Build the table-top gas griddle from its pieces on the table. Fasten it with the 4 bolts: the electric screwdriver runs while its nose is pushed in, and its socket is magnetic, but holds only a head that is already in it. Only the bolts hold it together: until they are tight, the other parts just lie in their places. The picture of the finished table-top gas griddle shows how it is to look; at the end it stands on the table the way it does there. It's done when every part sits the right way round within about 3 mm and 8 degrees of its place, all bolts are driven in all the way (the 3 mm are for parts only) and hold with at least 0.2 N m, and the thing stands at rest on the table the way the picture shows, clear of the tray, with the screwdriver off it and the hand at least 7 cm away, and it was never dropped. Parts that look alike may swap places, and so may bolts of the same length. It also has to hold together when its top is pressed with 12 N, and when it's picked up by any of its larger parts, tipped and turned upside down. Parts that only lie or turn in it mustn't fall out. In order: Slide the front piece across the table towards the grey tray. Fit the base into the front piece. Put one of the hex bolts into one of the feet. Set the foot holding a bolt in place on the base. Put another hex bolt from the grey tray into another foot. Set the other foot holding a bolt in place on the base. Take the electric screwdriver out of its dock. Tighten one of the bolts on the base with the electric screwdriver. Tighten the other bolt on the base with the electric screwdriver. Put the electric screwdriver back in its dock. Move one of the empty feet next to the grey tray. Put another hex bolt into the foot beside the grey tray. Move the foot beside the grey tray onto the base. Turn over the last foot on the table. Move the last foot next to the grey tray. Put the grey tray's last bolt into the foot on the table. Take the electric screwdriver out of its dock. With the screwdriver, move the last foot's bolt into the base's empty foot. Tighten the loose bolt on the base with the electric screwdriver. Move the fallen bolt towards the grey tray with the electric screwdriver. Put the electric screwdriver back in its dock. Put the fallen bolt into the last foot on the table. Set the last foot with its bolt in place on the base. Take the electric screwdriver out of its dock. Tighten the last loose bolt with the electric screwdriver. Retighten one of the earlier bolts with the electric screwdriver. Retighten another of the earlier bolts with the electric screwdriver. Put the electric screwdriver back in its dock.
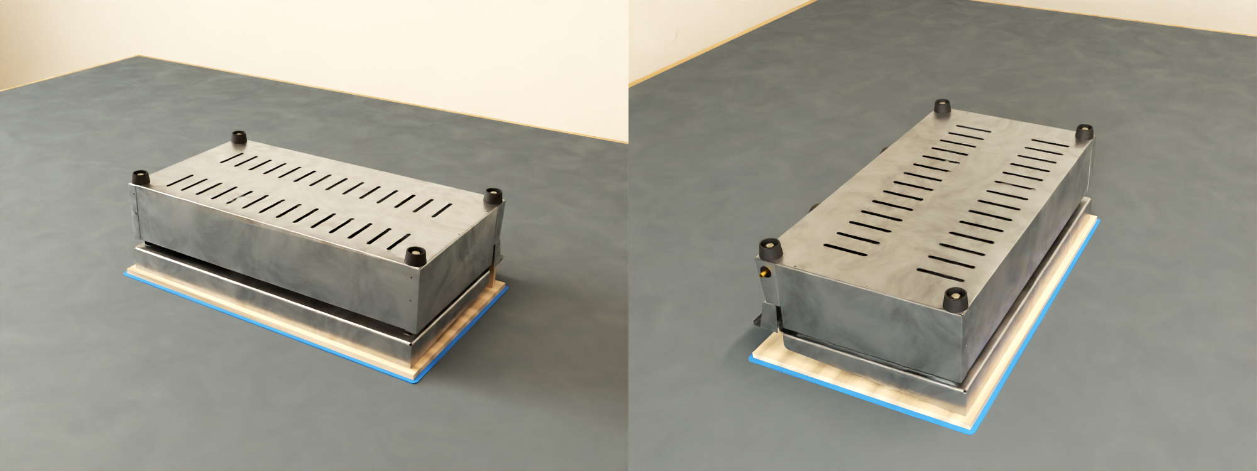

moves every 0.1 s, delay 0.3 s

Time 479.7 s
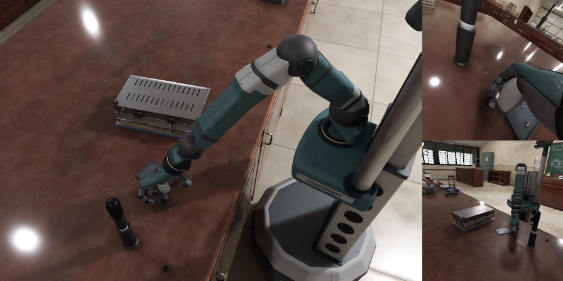C551 R458731377498595470400498503000t518540607i519553608m507544566e552626418

R508500467494500500500
R508500467494500500500
R508501467494500499500
R508502467494500499500
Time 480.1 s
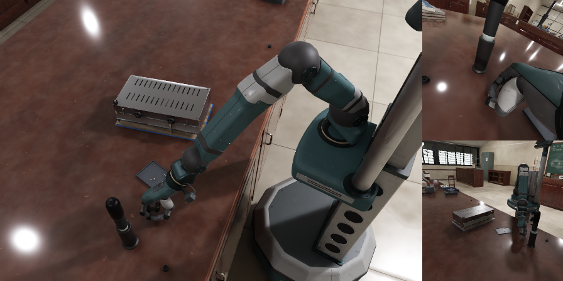C551 R461732363498592462400499503000t518540607i519553608m507544566e552627413

R507503470495500499500
R505506478496500500500
R503509488
R501509496499500500500
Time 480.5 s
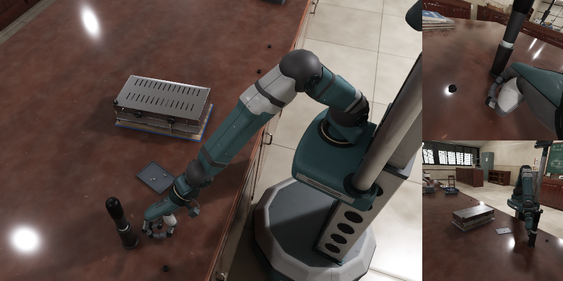C551 R465733348499589454400500503000t518540606i519553608m507544566e552629408

R501505499
R501502500
hold
Ri501497498
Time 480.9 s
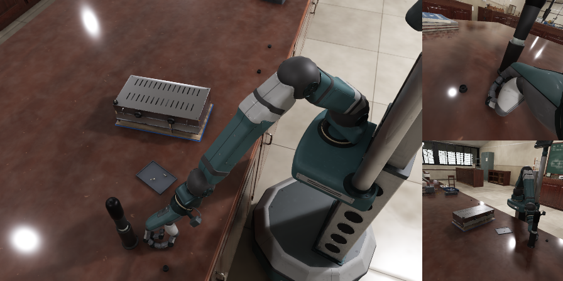C551 R465735346499588453400500503000t518540607i519553608m507544566e551631406

hold
hold
hold
hold
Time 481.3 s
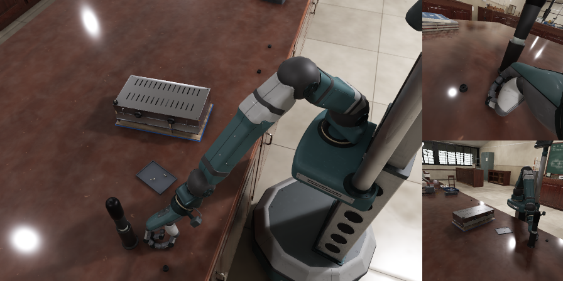C551 R465735346499588453400500503000t518540606i520553608m507544566e551631406

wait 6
Rt500502499i500498498
Rt500501500i500499500
Rt500498500i500501500
Rt500496500i500504500
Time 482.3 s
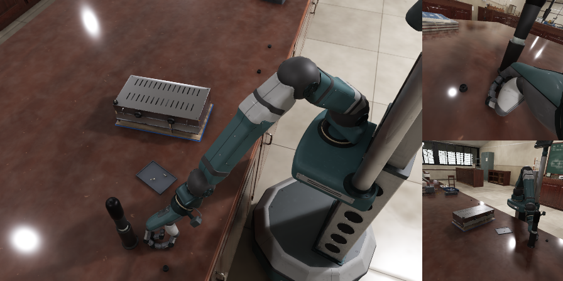C551 R465735346499588453400500503000t518540606i519553608m507544566e551631406

Rt500493501i500508500m500500501
Rt500490501i499510500m500499504
Rt499490501i498509500m500500506
R500500500t499492501i498504500m500500505
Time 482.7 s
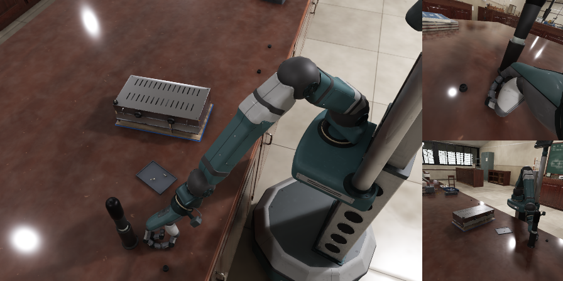C551 R465736346499588453400500503000t518537606i519557608m507544566e551631406

Ri499501500m499500504
Rt500502499i500497499
Rt500510496i501492496m500500499
Rt501516493i503486493m500500497
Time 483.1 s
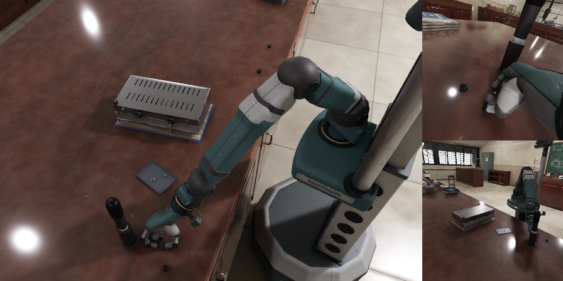C551 R465735346499588453400500503011t518528607i518564608m507544573e551631406

Rt501515494i502487494m500500497
Rt500495503i499506504m500500499
Rt499491504m500500502
Rt499491504
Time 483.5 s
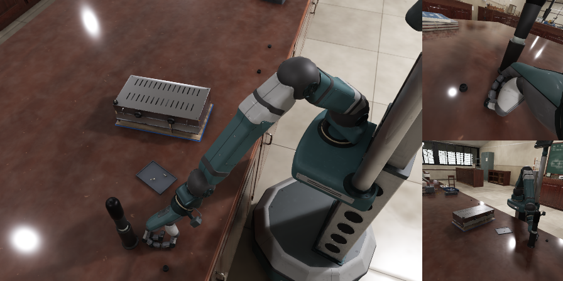C551 R465736346499588453400500503000t518541602i520553602m506543571e551631406

R500499501m500500502
R500494503m500500502
R501490506500501500500
R501486511499502500500
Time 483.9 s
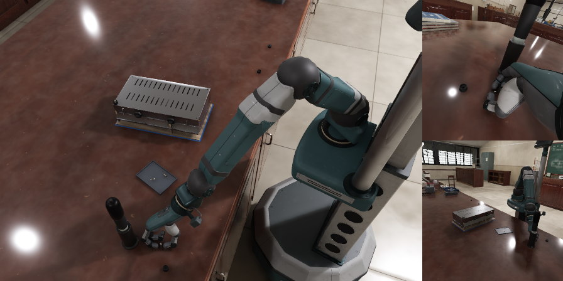C551 R465735346499588453400500503006t518532606i518562608m506543573e551631406

R501486515498503500500
R501489514499503500500
R501492510499502500500
hold
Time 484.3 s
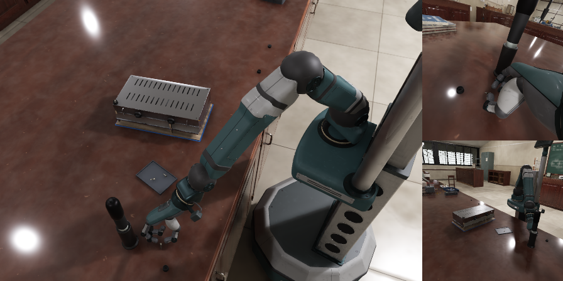C551 R466730351497588452400500507006t517532606i518562608m506543574e554627409

R500499502
hold
hold
R500499501
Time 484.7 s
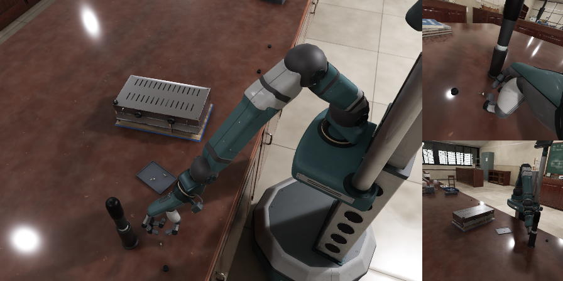C551 R466729353496588452400500508006t517532606i518562608m506543574e555626410

hold
hold
R500500500
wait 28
R499501498501499500500
R498505494504496500500
R496509490507492500500
R495512488509490500500
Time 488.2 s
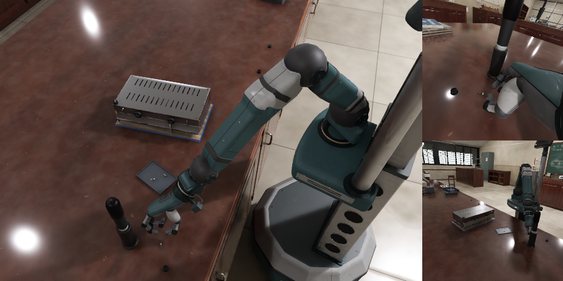C551 R466729353496588452400500507006t517532606i518562608m506543574e555626410

R496512490509491500500
R498512494506494500500
R499510497
hold
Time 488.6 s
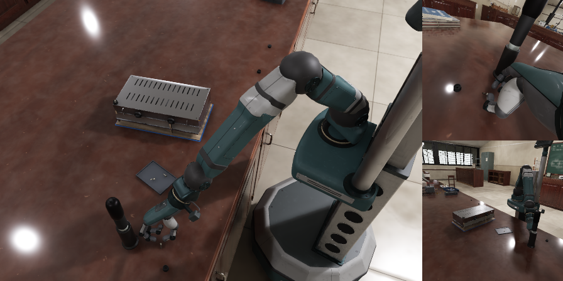C551 R464733349502593462400500495006t517531606i518562608m506543574e551630407

R500502500500500500500
hold
hold
Ri499500500
hold
R501501500t500500501
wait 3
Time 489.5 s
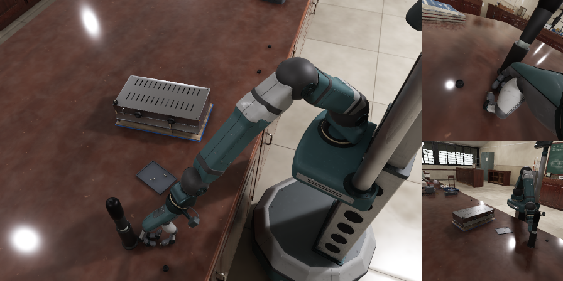C551 R464736348503593464400500493006t517532606i518562608m506543574e550632406

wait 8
Rt501499500
hold
Rt501499501
hold
Rt500499501
hold
hold
hold
R500500501
R500499501t499499501
R501499501
R503499500t499499500
R503500500
R501501500
R500501500t500501500
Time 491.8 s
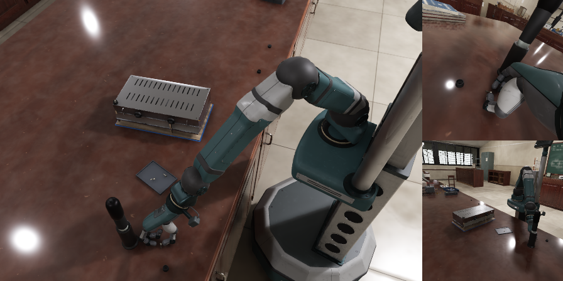C551 R465735349503593464400500493007t518531607i518562608m506543574e551631406

hold
Rt500501500
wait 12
R500500500
R500499500
Rt500501499
R499499499
R499500499t499500500
R500501500t500499501
R500501500
hold
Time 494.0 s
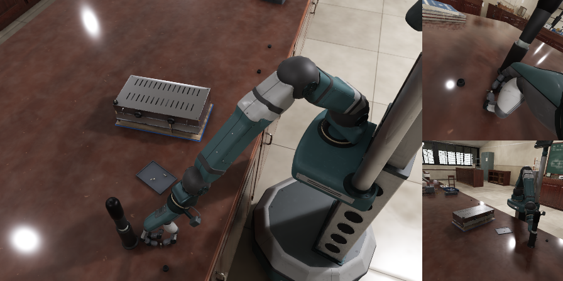C551 R465735348503593464400500493005t518533606i518562608m506543574e551631406

R500501500
hold
hold
hold
hold
hold
hold
hold
hold
Rt500499500
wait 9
Rt500500501
hold
hold
hold
hold
Rt500504500i501495500
R500501499
Rt500504500i501495500
Ri500495500
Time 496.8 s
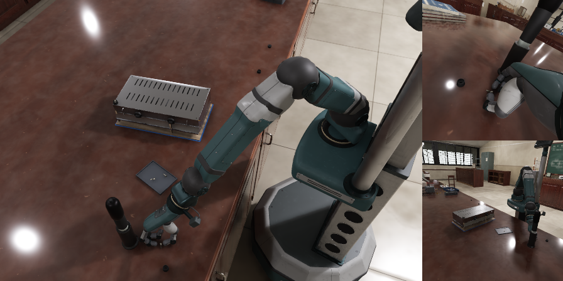C551 R465736348503593464400500493006t518532606i518562608m506543574e551631406

Ri500495500
Rt499498500i500495500
Rt500499499i500499499
Rm500500498
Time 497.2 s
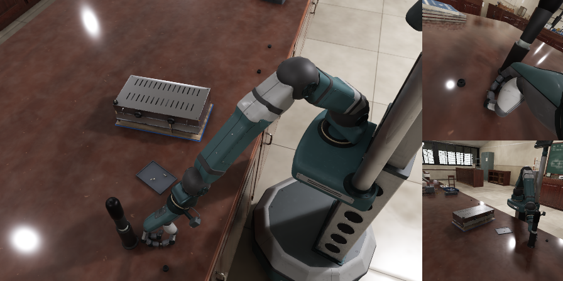C551 R465736348503593464400500493000t518536606i519555608m506543574e551631406

Rt500502499i500499499m500500497
hold
Rm500500498
Rt500501500
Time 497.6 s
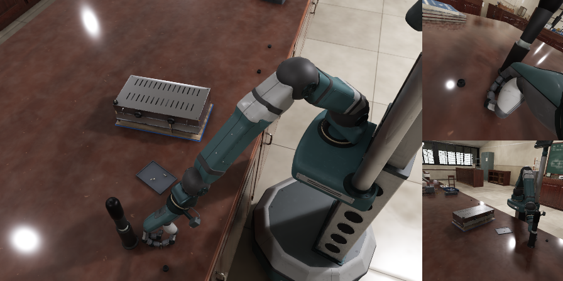C551 R465736348503593464400500493000t518535606i519554607m506543573e550632406

hold
Rm500500499
hold
hold
hold
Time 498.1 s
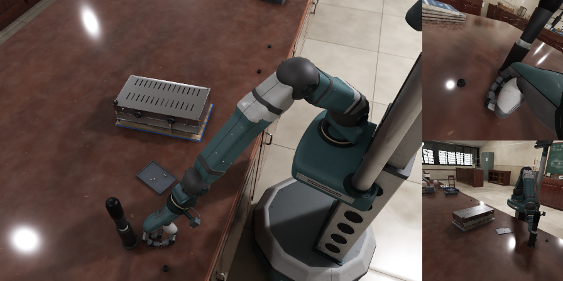C551 R465736348503593464400500493000t518536606i519553607m506543570e550632406

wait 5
R500500500
R500499500
R500497500
R500496500
R500494500
R500493500
R501493500
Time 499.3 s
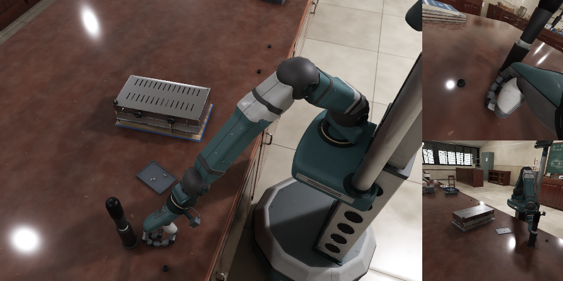C551 R464735348503593464400500493000t518536606i519553607m506543570e551631406

R501494500
R500495500
R500497500
hold
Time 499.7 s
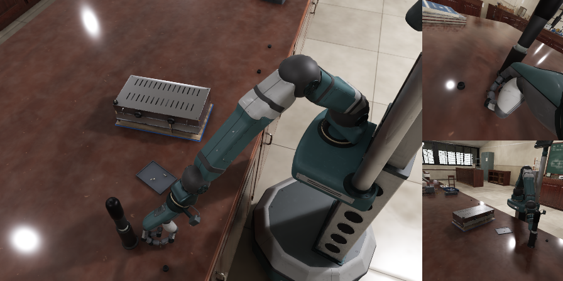C551 R465732348503593464400500493000t518536606i519553607m506543570e552630407

hold
hold
hold
hold
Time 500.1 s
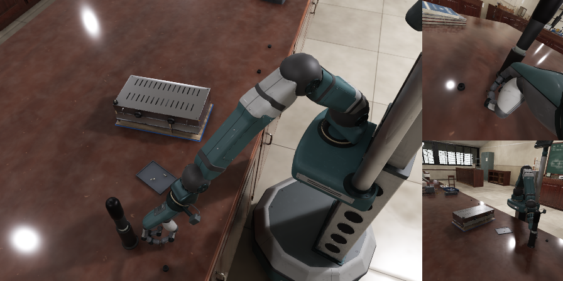C551 R465732348503593464400500493000t518536606i519553607m506543570e552630407

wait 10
R500498500501499500500
R500495499502497502500
R500492497503494504500
R501493495506490506500
R502496494508487508500
R502497493508486509500
R503497493508486510500
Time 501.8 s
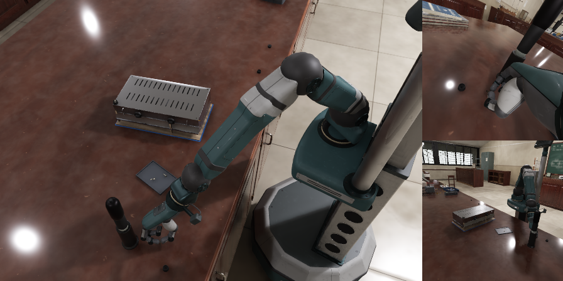C551 R465729347501595469401496484000t518536606i519553607m506543570e553629407

R503497493508486510500
R503498493509486510500
R502498493509486510500
R503498493509486510500
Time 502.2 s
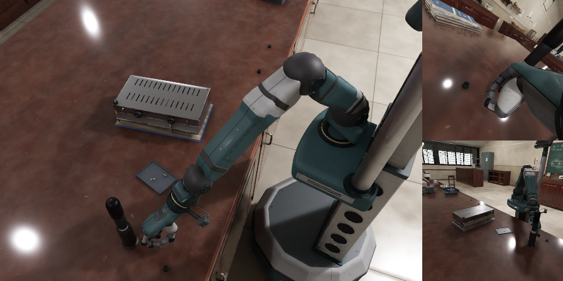C551 R465728345494598479407487466000t518536606i519553607m506543570e554628406

R503498493509487510500
R503498493508487510500
R502498493509487510500
R502498493509487510500
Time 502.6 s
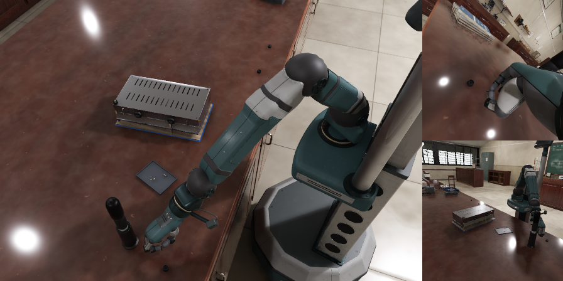C551 R466727343483598489418480446000t518536606i519553607m506543570e555628405

R503499493509487511500
R504499494509487511500
R503499494509488511500
R503498494509488511500
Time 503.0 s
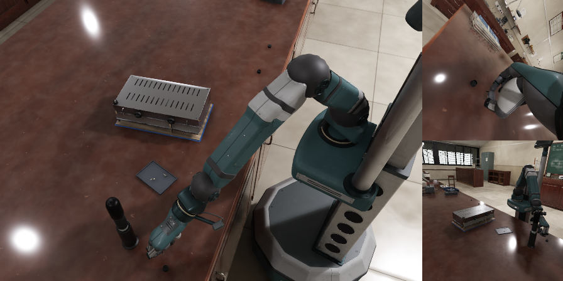C551 R466727340468595499435477428000t518536606i519553607m506543570e556628404

R502499494509488511500
R503498494509488512500
R503499494509488512500
R503498494509488512500
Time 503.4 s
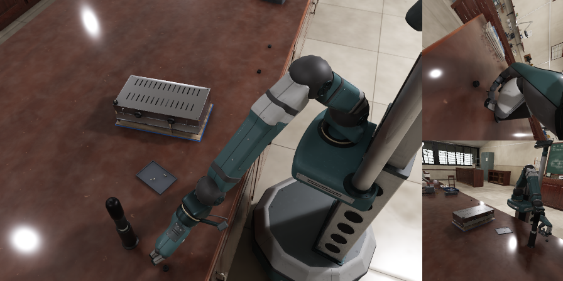C551 R466726338453588504453478415000t518536606i519553607m506543570e557628402

R502498494510489512500
R502498494510489512500
R503499495510489512500
R504500495509490512500
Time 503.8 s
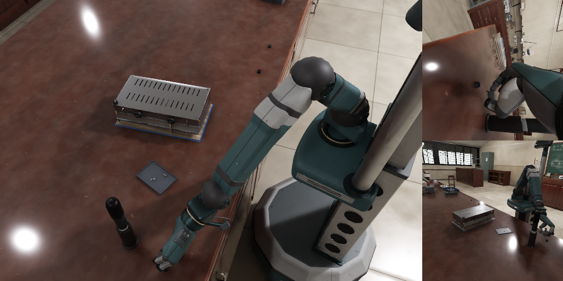C551 R467725335437578506471484406000t518536606i519553607m506543570e558628401

R503500495509490513500
R502501495509490512500
R502505496508492510500
R502509497506494507500
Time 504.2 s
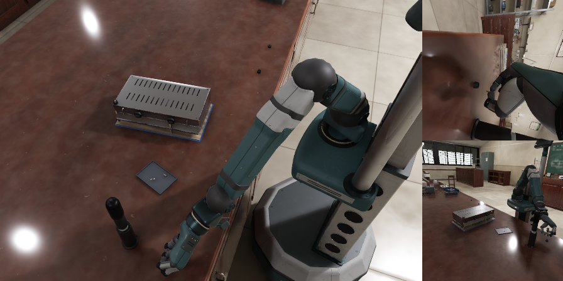C551 R468724333425566506486492401000t518536606i519553607m506543570e559628400

R502512498503497504500
R501512499
R500508500
hold
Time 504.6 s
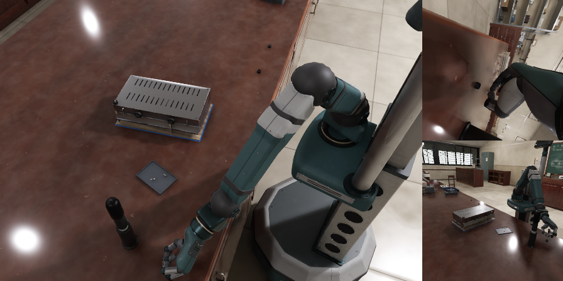C551 R468727332416555504497502400000t518536606i519553607m506543570e558630398

hold
hold
hold
hold
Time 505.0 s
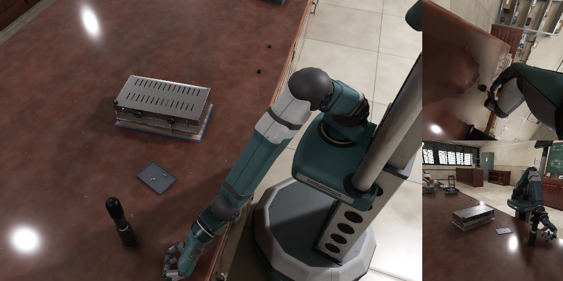C551 R468729332416555504497502400000t518536606i519553607m506543570e557632397

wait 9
R501500500
R503499499
R503499498500499500500
R502499499
hold
hold
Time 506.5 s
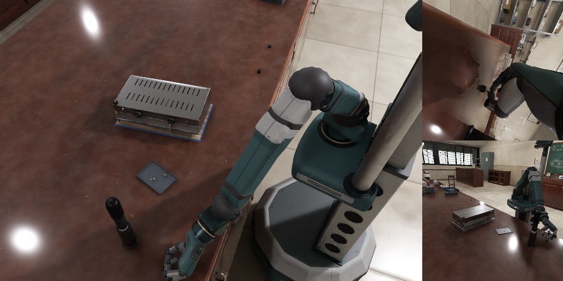C551 R469728331416555503497502400000t518536606i519553607m506543570e557631397

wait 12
R499500500
hold
R499500500
hold
R500499500
hold
